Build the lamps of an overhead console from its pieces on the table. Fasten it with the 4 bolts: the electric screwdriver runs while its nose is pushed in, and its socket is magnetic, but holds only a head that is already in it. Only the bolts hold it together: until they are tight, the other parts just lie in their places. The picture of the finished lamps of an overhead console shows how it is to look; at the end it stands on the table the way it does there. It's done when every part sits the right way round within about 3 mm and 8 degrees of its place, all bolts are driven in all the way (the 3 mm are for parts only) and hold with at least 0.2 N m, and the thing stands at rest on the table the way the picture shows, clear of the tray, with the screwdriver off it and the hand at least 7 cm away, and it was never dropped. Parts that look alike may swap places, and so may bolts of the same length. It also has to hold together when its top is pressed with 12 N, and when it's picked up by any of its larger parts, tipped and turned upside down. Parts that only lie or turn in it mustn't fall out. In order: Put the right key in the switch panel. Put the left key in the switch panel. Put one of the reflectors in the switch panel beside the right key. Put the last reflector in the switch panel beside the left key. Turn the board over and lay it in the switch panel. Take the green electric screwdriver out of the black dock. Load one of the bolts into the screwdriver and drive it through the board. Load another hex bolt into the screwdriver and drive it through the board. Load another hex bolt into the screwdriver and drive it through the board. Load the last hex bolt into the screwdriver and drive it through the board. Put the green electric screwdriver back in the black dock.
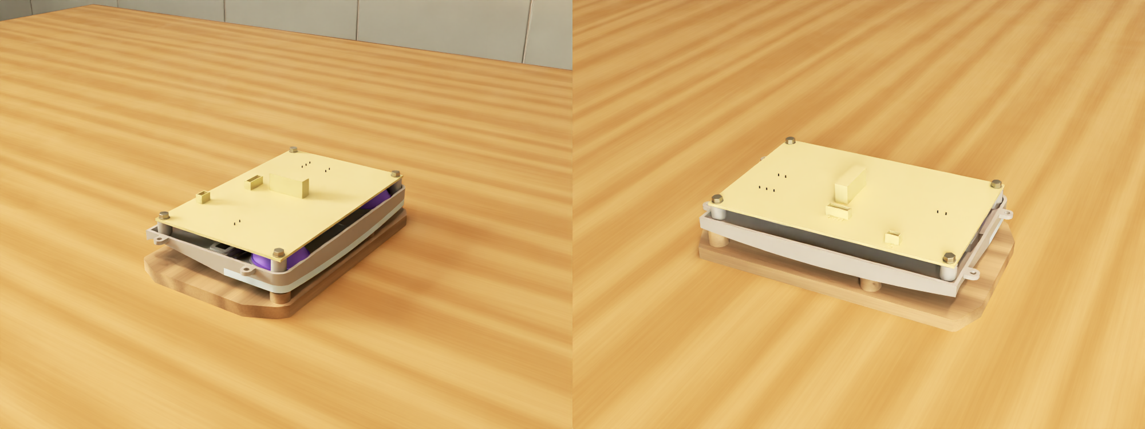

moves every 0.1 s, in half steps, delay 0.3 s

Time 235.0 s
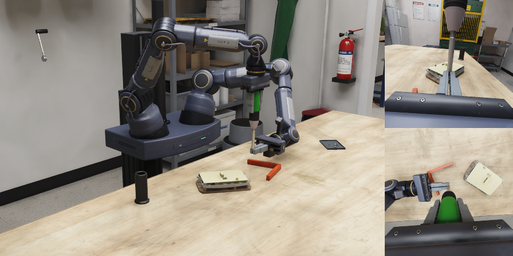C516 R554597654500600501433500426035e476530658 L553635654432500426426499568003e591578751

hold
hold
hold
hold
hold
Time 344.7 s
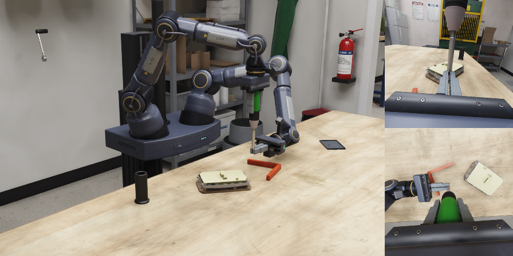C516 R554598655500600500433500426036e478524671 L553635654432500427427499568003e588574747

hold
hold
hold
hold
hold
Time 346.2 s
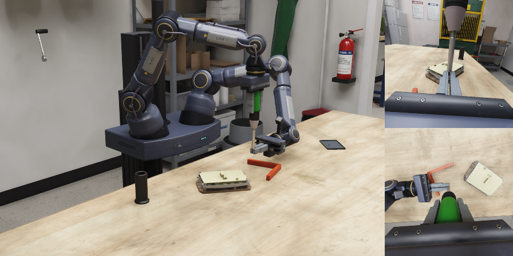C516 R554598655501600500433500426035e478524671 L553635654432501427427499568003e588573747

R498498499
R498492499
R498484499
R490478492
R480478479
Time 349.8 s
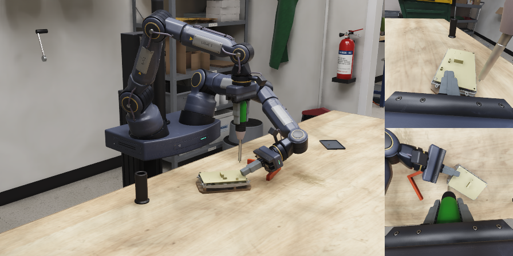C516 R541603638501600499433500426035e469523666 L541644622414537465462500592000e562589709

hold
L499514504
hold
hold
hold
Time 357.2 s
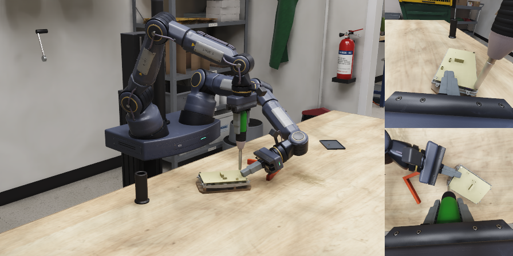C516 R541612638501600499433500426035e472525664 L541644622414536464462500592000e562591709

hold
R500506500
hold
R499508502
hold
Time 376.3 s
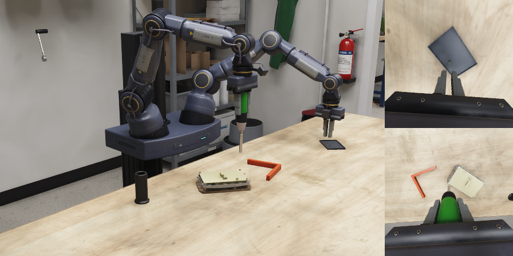C516 R542595638501600499433500426035e469522668 L641644729499600500579501438010e582549766

L516534524501502498500
L513536520
L506530511
L500522504
L499516502
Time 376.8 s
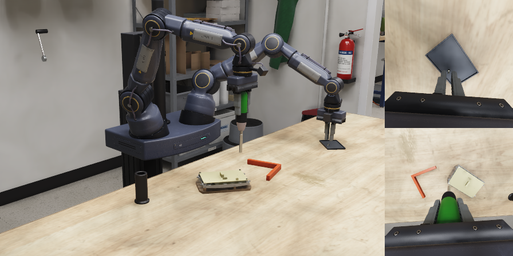C516 R542595638501600499433500426035e469522668 L644650732499600500578501438010e584552767

L497510501
L497506501
L497504501
hold
hold
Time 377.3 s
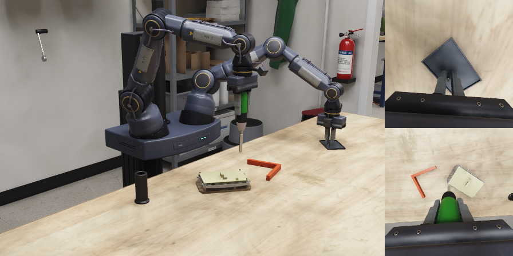C516 R542595638501600499433500426035e469522668 L645655733499600500578501437010e586555767

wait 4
L497502501
L497500501
L497498501500500500497
hold
hold
L497498501500500500507
L497498501500500500497
hold
hold
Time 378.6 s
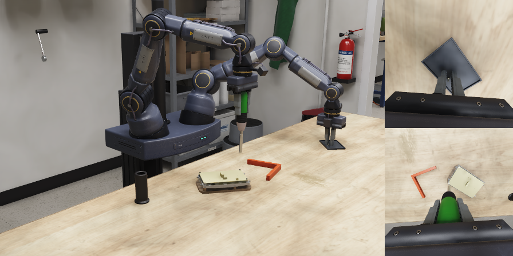C516 R542595638501600499433500426035e469522668 L645655733500600500578500437007e586555767

hold
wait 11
L498496499
L498490499
L502486501
L513486501
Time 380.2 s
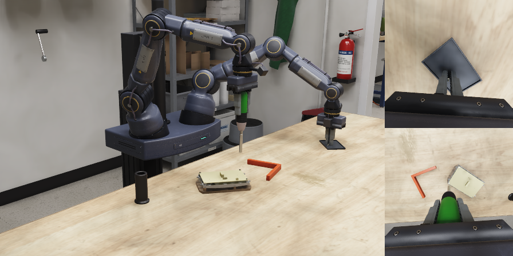C516 R542595638501600499433500426035e469522668 L645655733499600500578501437006e586555767

L520494499
L516504498
L508508501
L502506501
L500502500500500500504
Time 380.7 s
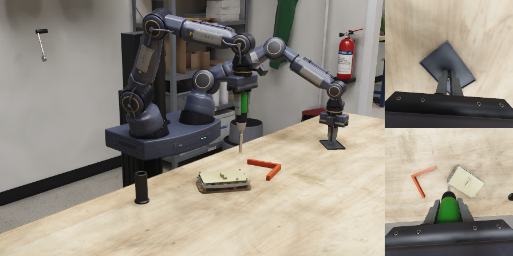C516 R542595638501600499433500426035e469522668 L648653733499600500578501438006e586556767

hold
hold
hold
hold
hold
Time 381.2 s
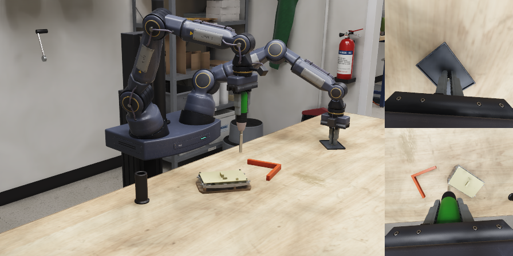C516 R542595638501600499433500426035e469522668 L648654733499600500578501437010e587559766

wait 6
L496498499
L493498495
L489498489
L488496487
L488496487
L487496489
L488498491
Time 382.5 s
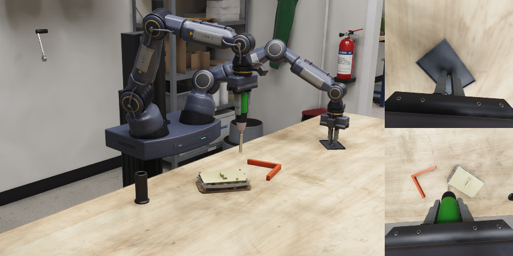C516 R542595638501600499433500426035e469522668 L647655732499600500578501437010e587558766

hold
L496498499
L498500499
hold
hold
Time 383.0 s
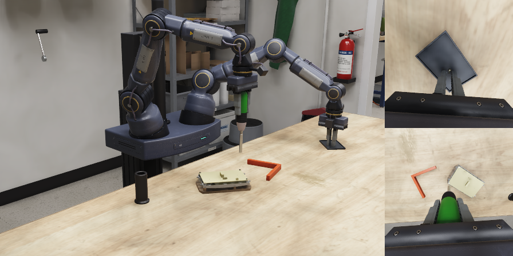C516 R542595638501600499433500426035e469522668 L645654729499600500578501437010e586557764

hold
L497498501498500499497
hold
hold
L498498499501500498509
hold
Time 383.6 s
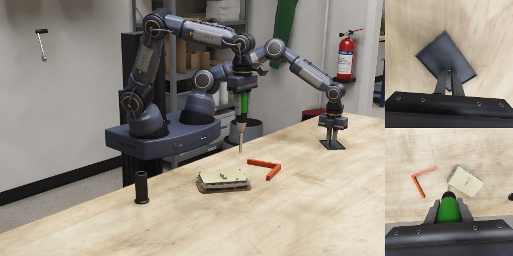C516 R542595638501600499433500426035e469522668 L645655729499600500578500437010e586557764

L498498499500500500497
hold
hold
L497498501500500500497
L497498501500500500497
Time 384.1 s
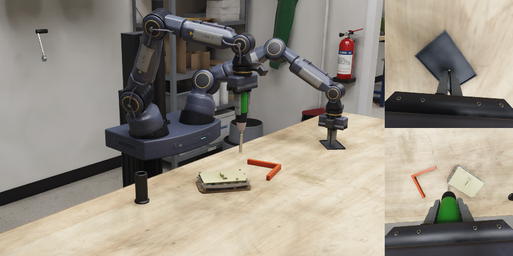C516 R542595638501600499433500426035e469522668 L645655729499600500578500438009e586557764

hold
hold
L498498499500500500509
hold
hold
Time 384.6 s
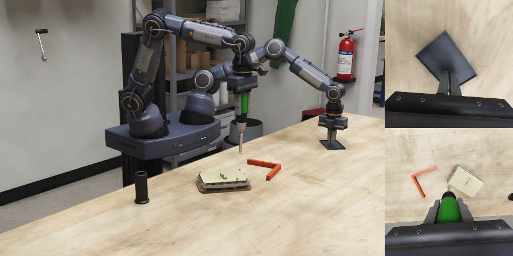C516 R542595638501600499433500426035e469522668 L645655729499600500578500438002e586557765

hold
hold
hold
L497498501
hold
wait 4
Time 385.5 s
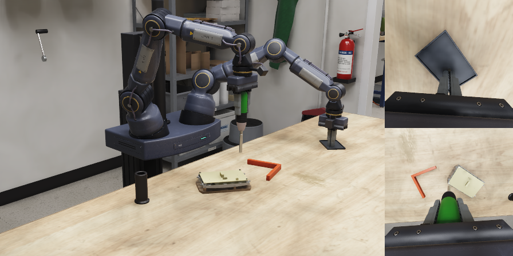C516 R542595638501600499433500426035e469522668 L645655729499600500578501437003e586557765

hold
L497494501
L497486501
L494474498500498500500
L488456491499490504500
L476446484498480510500
L463456474495468517500
L451472466493456523500
L446484462492452525500
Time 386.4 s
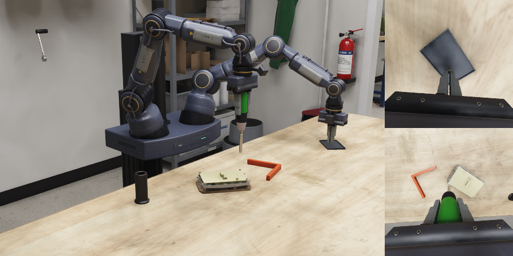C516 R542595638501600499433500426035e469522668 L644648728498600499581501441003e585555765

L443488458492450527500
L445490459492450527500
L447490460492450527500
L443490458493450529500
L443490458495450530500
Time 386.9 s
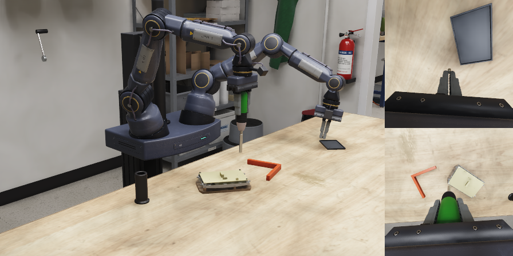C516 R542595638501600499433500426035e469522668 L632643719479597489595517476003e584552764

L443490458496452531500
L445488461498454532500
L446490462499454534500
L445488461500454537500
L447490460502458538500
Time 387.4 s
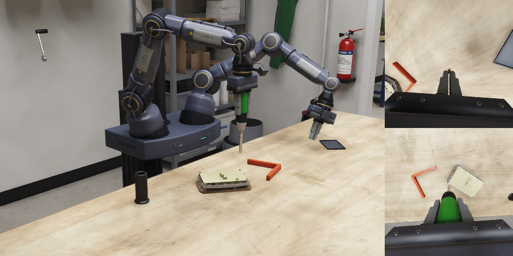C516 R542595638501600499433500426035e469522668 L618641708464589472589541516003e583551765

L446488457504458538500
L448488458506462539500
L447486460505462541500
L446488462506464543500
L446488462508464544500
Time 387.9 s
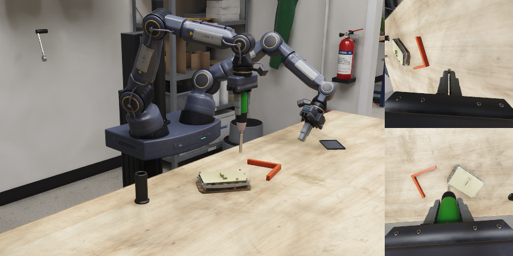C516 R542595638501600499433500426035e469522668 L605638697451576457558565548003e583550764

L447486460509468547500
L445486459511468548500
L447488460513472548500
L446488462513474548500
L446486462514476551500
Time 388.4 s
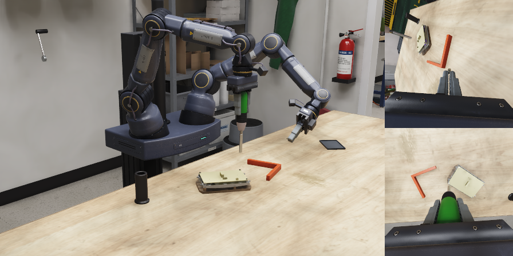C516 R541595638501600499433500426035e469522668 L592635687439558445512575565003e583552763

L448486462515476549500
L447486460516480552500
R499494502 L449486460516482552500
R503492508 L450486463516484552500
R510486517 L448484462515484553500
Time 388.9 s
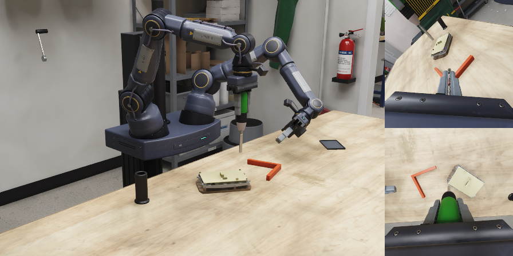C516 R541595638501600499433500426035e469522668 L579632677432537437466560572003e585555760

R521476530 L450484463515486553500
R531466542 L453486462514486551500
R539458554 L448486458515488549500
R543454560 L447488455513490542500
R542458557499500497500 L449490454509492532500
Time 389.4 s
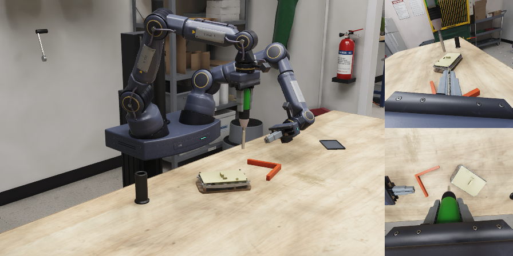C516 R545592642501600499433500426035e471522669 L567629667429513431435526572003e586561755

R530472544 L461494463506494517500
R517492528 L470496473
R504506510 L480498481
R499508504
hold
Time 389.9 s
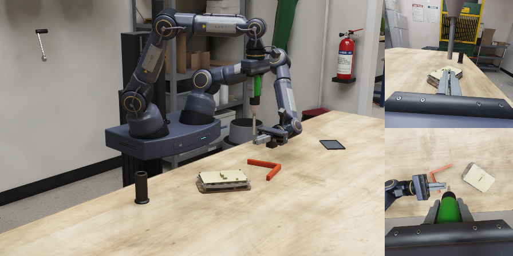C516 R554583655501600499433500426035e477522674 L555626656432500427427499568003e587567750

hold
hold
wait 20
R497500501
R497506501
R498510499
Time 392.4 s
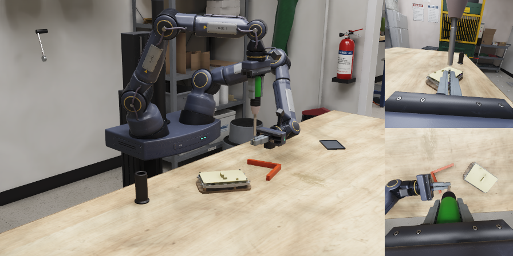C516 R555585655501600499433500426035e477522674 L554627654432500427427499568003e586567748

R496510499
R496510500
R497508501
R497508501
R497508501
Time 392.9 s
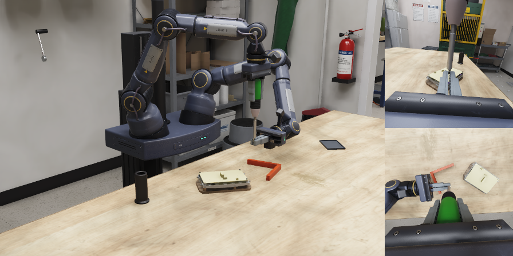C516 R555588655501600499433500426035e477523674 L554627654432500427427499568003e586567748

R497506501
R497504501 L497492501497500501500
hold
R497502501
R496498500
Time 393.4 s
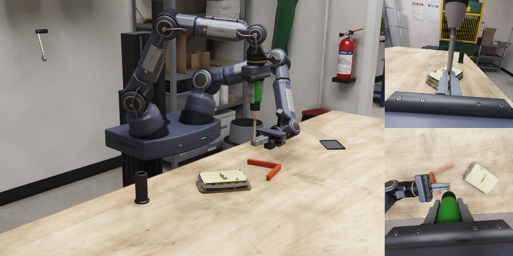C516 R555589655501600498433500426035e477523674 L554627654432501427427499568003e586567748

R496494500
R496492499 L498496499
R496496499
hold
R496502500
